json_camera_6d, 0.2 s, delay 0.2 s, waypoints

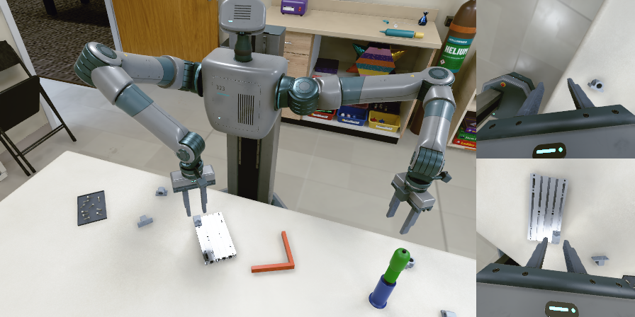R -138 170 1076, -1 78 63, -95 18 -24, 40. L 528 211 1079, -1 78 63, 26 61 -75, 62. Base. Camera 889, 1 -78 -63
{"right": {"position": [-0.138, 0.170, 1.076], "rotation": [0.303, 0.599, -0.741, -0.953, 0.185, -0.241], "gripper": 0.040}, "left": {"position": [0.528, 0.211, 1.079], "rotation": [0.966, -0.152, 0.210, 0.259, 0.610, -0.749], "gripper": 0.062}, "base": [0.000, 0.000, 0.000]}

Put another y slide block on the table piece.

{"right": {"position": [-0.138, 0.166, 1.072], "rotation": [0.312, 0.593, -0.742, -0.950, 0.197, -0.242], "gripper": 0.040}, "left": {"position": [0.521, 0.272, 0.976], "rotation": [0.966, 0.174, -0.193, -0.259, 0.606, -0.752], "gripper": 0.062}, "base": [0.000, 0.000, 0.000]}
